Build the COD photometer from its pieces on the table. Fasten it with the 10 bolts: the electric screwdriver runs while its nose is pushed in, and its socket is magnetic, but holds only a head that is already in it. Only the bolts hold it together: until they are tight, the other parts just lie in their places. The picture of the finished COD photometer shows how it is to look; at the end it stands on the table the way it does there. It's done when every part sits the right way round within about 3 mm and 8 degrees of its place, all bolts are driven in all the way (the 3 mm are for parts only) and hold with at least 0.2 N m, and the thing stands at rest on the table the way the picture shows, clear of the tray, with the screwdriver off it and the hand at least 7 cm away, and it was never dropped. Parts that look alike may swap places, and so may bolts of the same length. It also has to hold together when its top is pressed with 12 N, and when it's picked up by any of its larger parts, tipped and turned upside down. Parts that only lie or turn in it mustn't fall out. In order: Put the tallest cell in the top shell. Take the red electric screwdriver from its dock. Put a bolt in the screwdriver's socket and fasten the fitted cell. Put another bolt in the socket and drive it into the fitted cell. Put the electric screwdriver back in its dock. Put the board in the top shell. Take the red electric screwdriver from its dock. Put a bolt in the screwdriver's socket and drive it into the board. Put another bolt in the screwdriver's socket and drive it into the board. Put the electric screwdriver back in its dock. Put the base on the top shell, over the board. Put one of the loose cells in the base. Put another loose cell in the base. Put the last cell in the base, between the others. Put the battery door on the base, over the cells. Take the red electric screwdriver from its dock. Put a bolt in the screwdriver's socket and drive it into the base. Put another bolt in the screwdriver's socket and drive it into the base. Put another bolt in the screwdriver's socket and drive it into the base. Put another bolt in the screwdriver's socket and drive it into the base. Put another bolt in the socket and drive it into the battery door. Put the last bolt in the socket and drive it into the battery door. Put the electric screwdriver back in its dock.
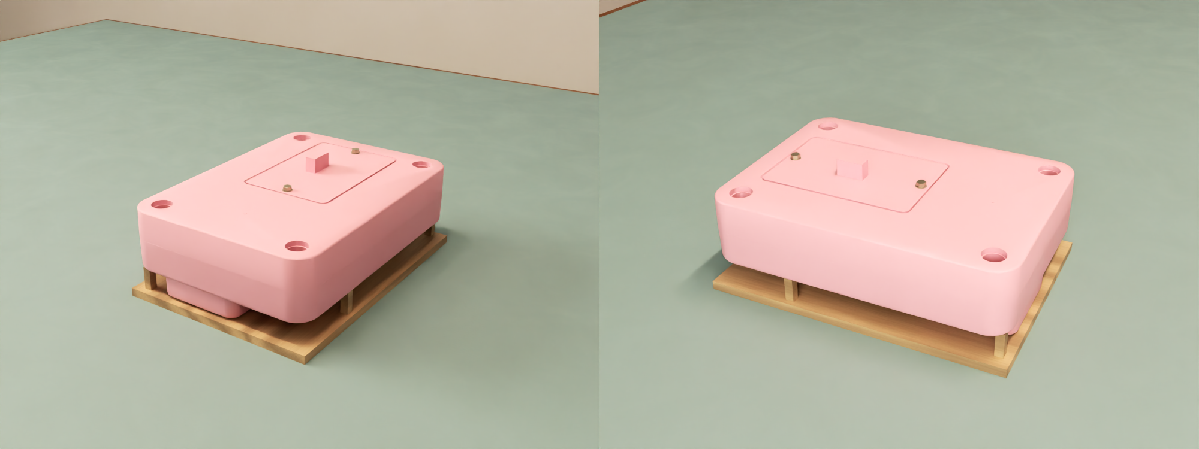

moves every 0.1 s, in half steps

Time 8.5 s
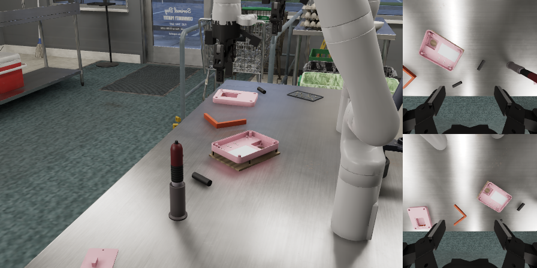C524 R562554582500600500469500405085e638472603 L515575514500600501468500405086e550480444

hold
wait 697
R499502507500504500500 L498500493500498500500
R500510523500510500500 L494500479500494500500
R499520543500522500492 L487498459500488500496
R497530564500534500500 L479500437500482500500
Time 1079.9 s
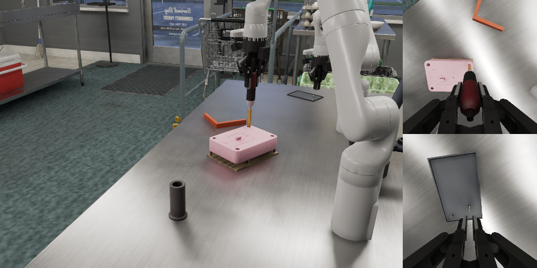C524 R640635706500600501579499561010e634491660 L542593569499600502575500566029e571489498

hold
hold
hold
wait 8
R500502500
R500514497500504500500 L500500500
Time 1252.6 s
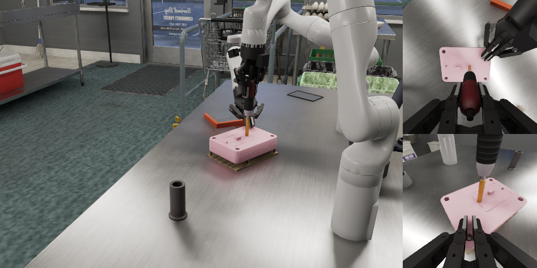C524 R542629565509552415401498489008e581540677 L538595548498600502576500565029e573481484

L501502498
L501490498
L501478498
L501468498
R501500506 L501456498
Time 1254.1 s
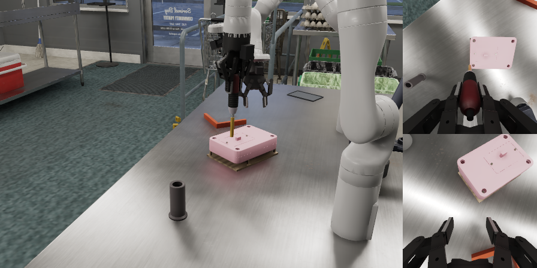C524 R549620590504588452401499489060e601494649 L523583522498600503576500565029e574475465

R525480574552500506500 L448496409
R522482569547500505500 L448498409
R521486560543498504500 L445496409500500500500e499498486
R516488544533498504500 L448498409
R510490529522500502500 L448498409
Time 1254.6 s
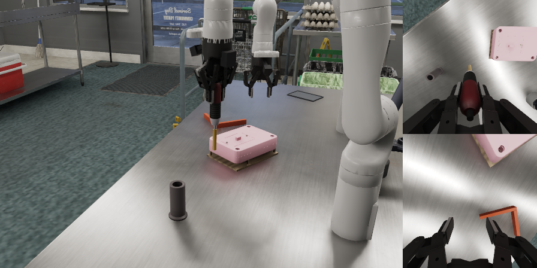C524 R556615608500600493401499488060e611481627 L508583495499600503576499565029e573474459

R505494517513500500500 L448498409
L446498408
L448496409
L448496409
L450496416
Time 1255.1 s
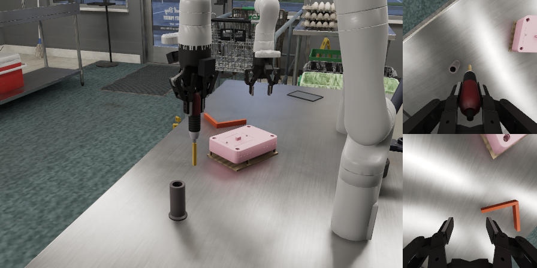C524 R556614610500600499401499488060e612480625 L494582471499600503576499565029e568475457

L455498425
L466498444
L477496461
L486498479
hold
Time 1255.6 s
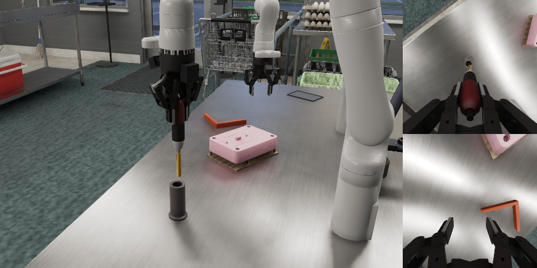C524 R556614610500600499401500488060e612480625 L486582458499600503576499565029e561477456

hold
L500498500
hold
hold
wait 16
L500506500
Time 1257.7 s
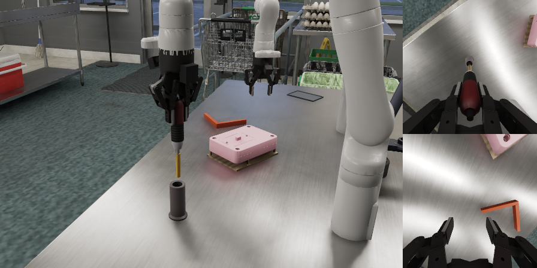C524 R556614610500600499401500488060e612480625 L486582458498600502576500565029e561477456

L500522500
L500542500
L500560500
L500570500
L502572501
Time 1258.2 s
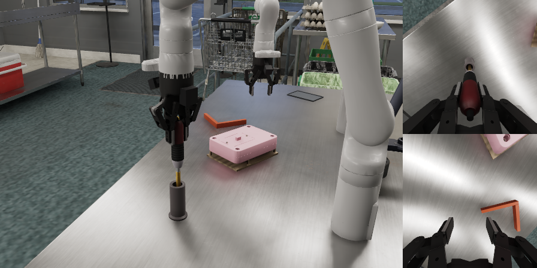C524 R556614610500600499401500488060e612480625 L486596458499600502576500565029e556478457

L500564503
L499550502
L500534500
L500520500e490506510
L500514500
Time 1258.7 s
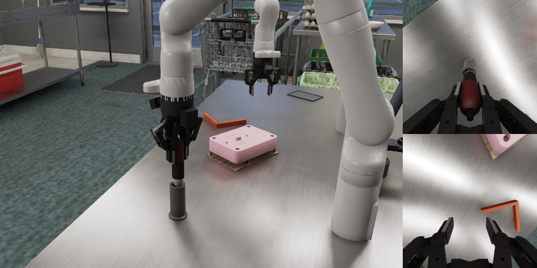C524 R556614610500600499401500488060e612480625 L486607458498600502576500565029e551481459

L500512500
L500510500
hold
hold
hold
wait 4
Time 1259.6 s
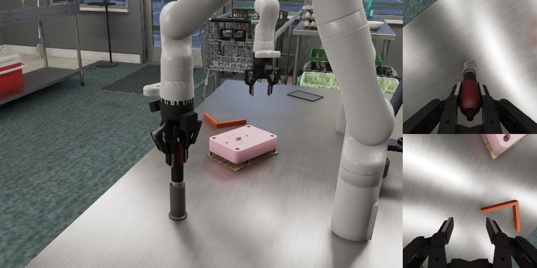C524 R556614610500600499401500488060e612480625 L485609458498600503576500565029e550481460

L503502500498500499526
hold
hold
hold
hold
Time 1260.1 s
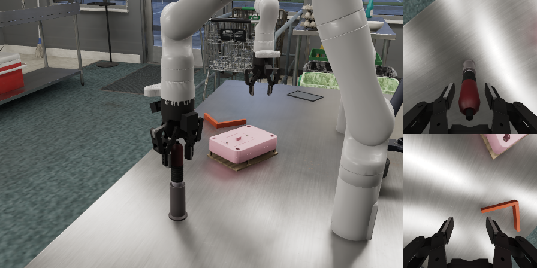C524 R556614610500600499401500488060e612480625 L486609458498600502576500565055e550481460

hold
L498496499
L498480499
L498460499
L500442500
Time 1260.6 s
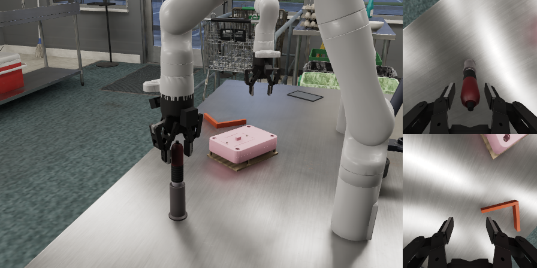C524 R556614610500600499401500488060e612480625 L486605458498600502576500565056e552480459

L500438500
L499446502
L500464500
L500484500
L500496500
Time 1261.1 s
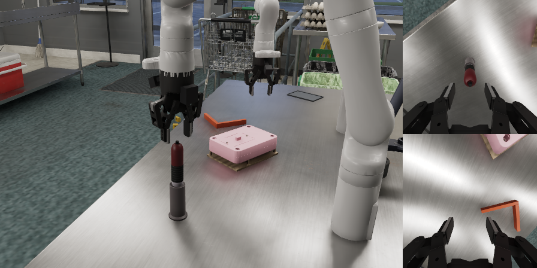C524 R556614610500600499401500488060e612480625 L486593458498600502576500565056e557478457

hold
hold
hold
hold
hold
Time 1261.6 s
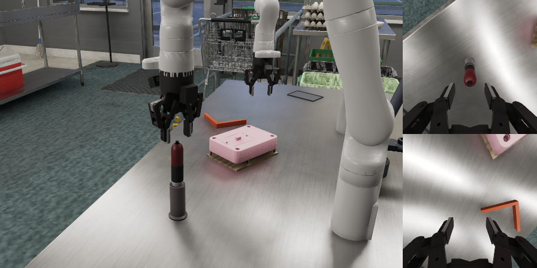C524 R556614610500600499401500488060e612480625 L486593458498600502576500565056e557478457

hold
hold
hold
hold
hold
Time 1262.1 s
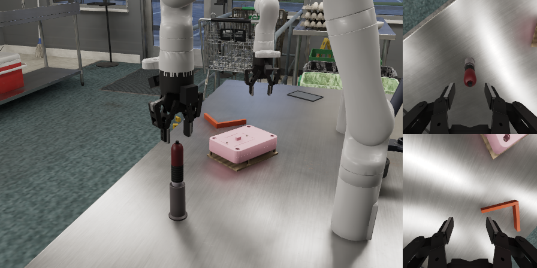C524 R556614610500600499401500488060e612480625 L486594458498600502576500565056e557478457

done
